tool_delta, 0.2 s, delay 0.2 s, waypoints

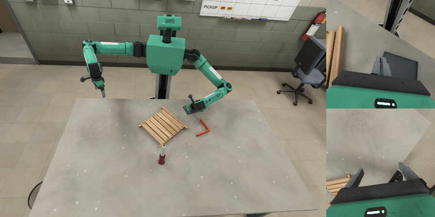R -407 875 961, 0 100 1, -65 -1 76, 106. L 285 1067 1033, -33 74 59, 88 0 48, 6. Base. Camera 1127, 6 73 68, 100 -8 0

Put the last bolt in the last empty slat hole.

R500500500500501500500 L479432456491445517494 B500500500
